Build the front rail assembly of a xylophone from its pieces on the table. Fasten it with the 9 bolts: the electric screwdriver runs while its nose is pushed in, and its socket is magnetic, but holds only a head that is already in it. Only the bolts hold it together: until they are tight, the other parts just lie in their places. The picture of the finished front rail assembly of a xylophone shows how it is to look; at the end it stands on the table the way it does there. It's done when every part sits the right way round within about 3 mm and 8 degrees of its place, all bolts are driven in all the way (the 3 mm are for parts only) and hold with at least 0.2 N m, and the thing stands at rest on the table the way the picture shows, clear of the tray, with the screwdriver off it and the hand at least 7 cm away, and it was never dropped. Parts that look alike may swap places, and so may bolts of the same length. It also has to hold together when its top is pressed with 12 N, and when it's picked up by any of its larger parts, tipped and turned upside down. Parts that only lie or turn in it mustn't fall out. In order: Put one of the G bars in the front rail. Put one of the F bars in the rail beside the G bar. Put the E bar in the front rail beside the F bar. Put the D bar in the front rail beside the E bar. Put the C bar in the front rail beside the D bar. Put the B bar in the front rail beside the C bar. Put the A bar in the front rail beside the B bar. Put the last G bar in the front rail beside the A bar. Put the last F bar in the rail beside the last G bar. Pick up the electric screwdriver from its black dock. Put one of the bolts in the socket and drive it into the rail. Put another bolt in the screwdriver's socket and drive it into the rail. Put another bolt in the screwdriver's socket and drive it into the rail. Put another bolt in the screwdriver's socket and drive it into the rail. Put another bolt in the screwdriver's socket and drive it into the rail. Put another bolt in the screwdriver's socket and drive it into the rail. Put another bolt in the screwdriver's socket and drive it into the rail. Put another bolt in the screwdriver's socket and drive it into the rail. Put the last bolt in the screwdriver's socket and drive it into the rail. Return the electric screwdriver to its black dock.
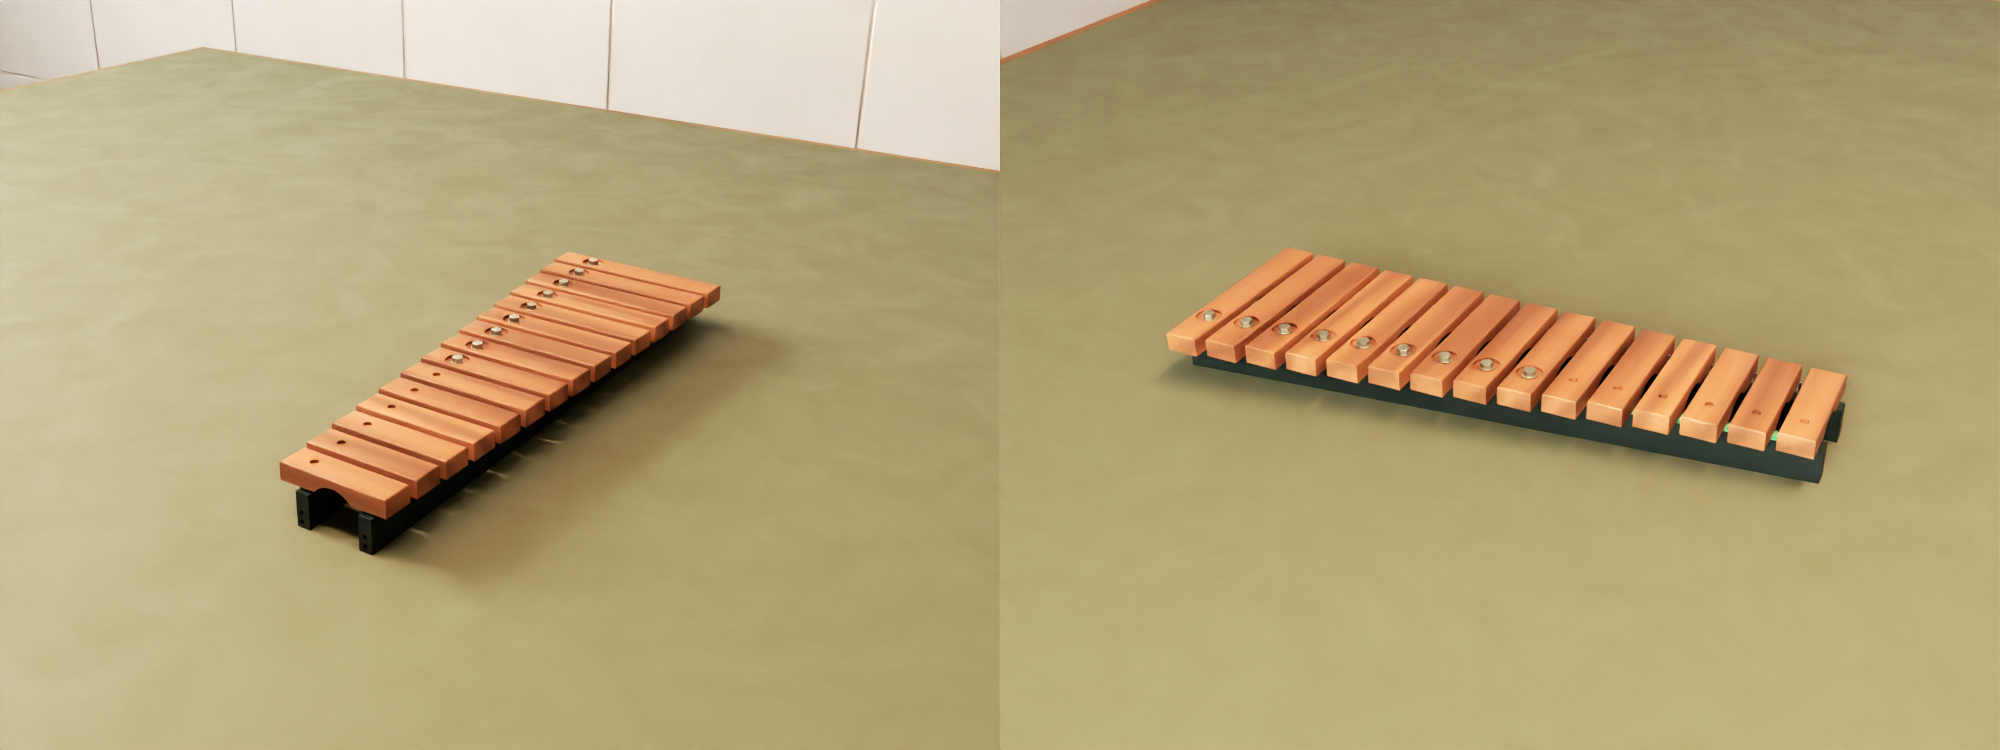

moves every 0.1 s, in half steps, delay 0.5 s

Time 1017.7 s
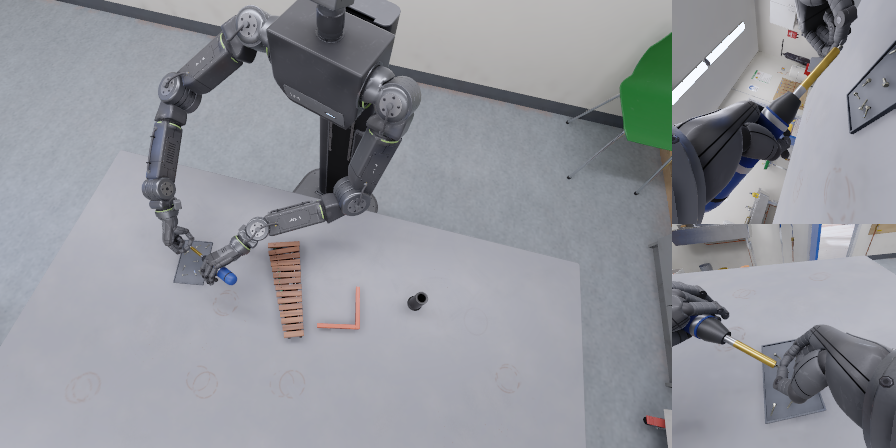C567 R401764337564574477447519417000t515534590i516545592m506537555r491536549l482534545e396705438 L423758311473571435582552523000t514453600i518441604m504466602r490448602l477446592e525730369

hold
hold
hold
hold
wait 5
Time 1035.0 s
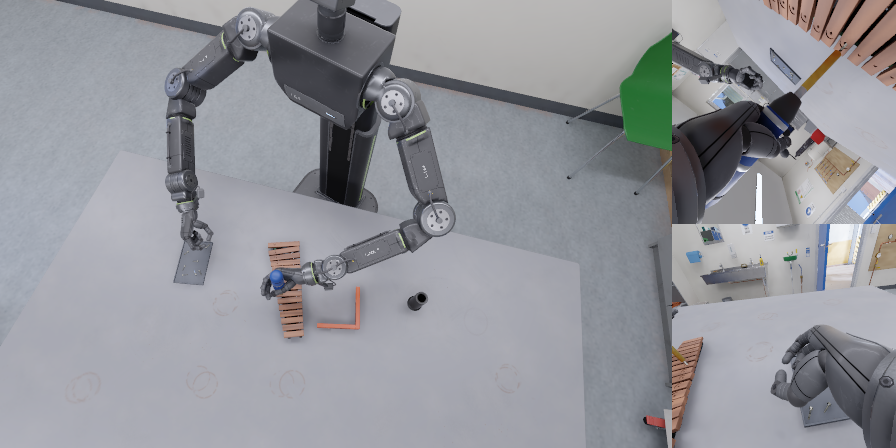C567 R415758338564567462450498413003t514528590i515552592m506536562r492533555l482533550e397709447 L468742295436511424572476435000t514453601i518440604m504465602r490451602l477449592e576705342

L500500502500500500500
hold
hold
hold
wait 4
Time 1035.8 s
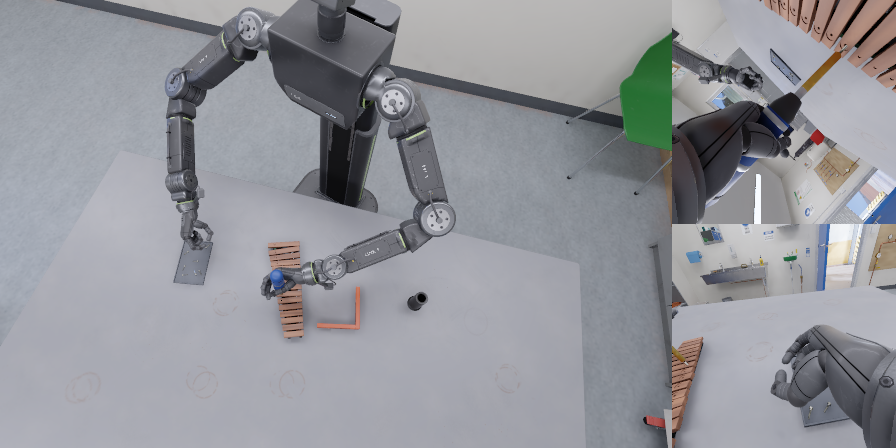C567 R415758338564567462450498413003t514528590i515552592m506536562r492533555l482533550e397709447 L468742295436512424572476435000t514453601i518440604m504465603r490451602l477449592e576704342

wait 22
L500498502
L500494502
L500492502
hold
hold
L501496504
L501498506
L501502504
hold
L500502502
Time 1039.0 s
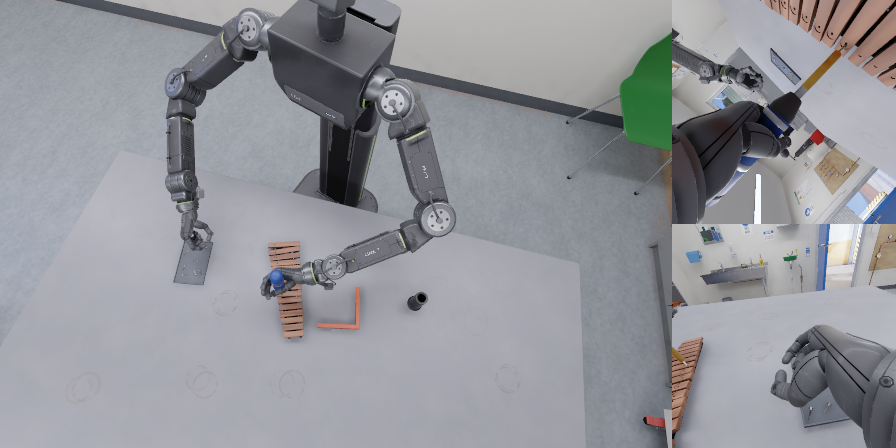C567 R415758338564567462450498413003t514528590i515552592m506536562r492533555l482533550e397709447 L468741295436512424572476435000t514453601i518440604m504465603r490451602l477449592e576704341

hold
hold
hold
hold
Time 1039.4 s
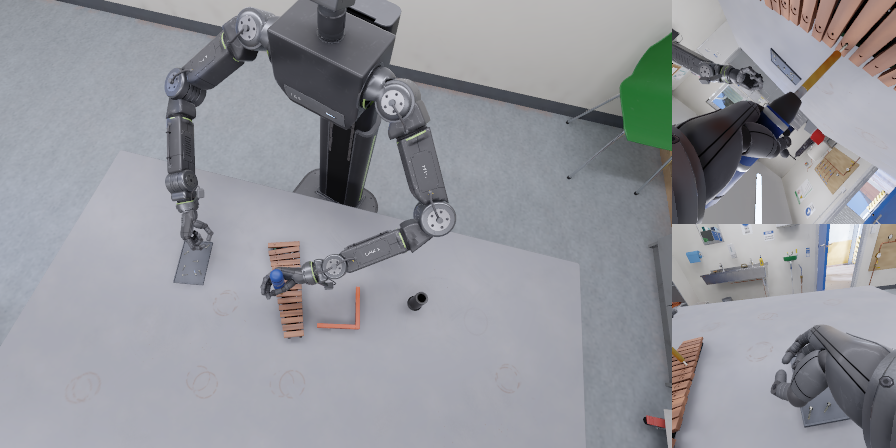C567 R415758338564567462450498413003t514528590i515552592m506536562r492533555l482533550e397709447 L468742295436511424572476435000t514453601i518440604m504465603r490451602l477449592e576704342

hold
hold
hold
hold
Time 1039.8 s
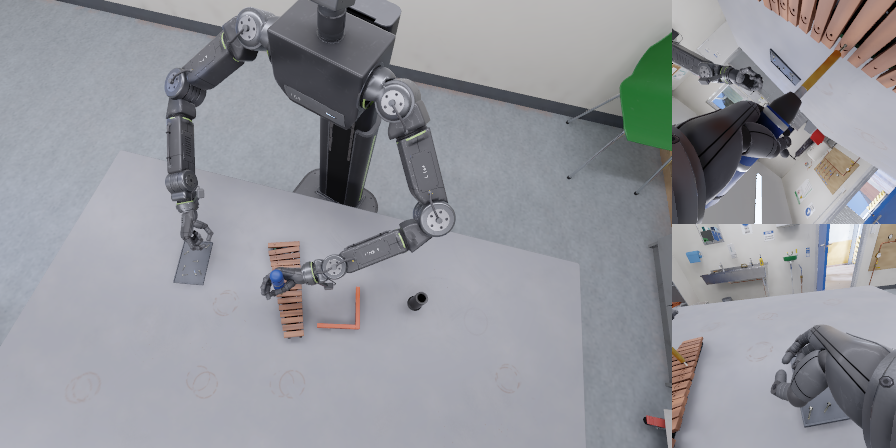C567 R415758338564567462450498413003t514528590i515552592m506536562r492533555l482533550e397709447 L468742295436511424572476435000t514453601i518440604m504465603r490451602l477449592e576705342

hold
hold
hold
hold
hold
hold
hold
hold
Lt499487494
hold
hold
hold
Lt500486493
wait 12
Lt499487494
hold
hold
L502500501
L500502502t500486493
L501502504
L501502504
hold
L500500502
L500500502
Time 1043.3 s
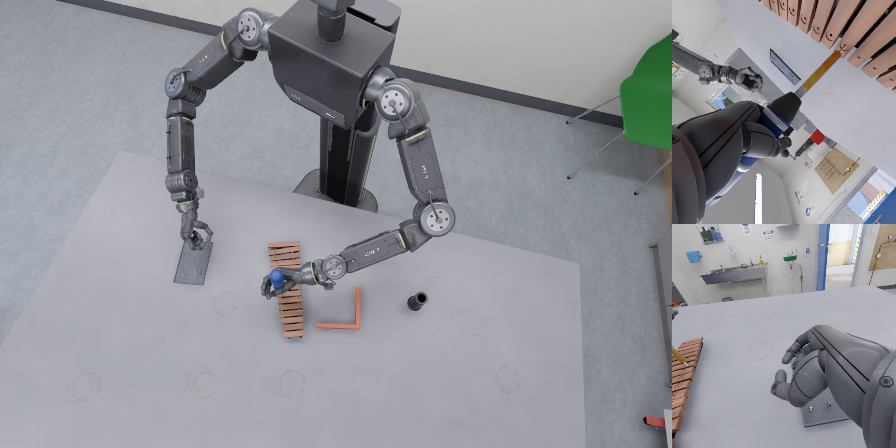C567 R415758338564567462450498413003t514528590i515552592m506536562r492533555l482533550e397709447 L468742295436511424572476435000t514454601i518440604m504465603r490451602l477449592e576705342

L500502502t499487494
L500502502
L500502502
hold
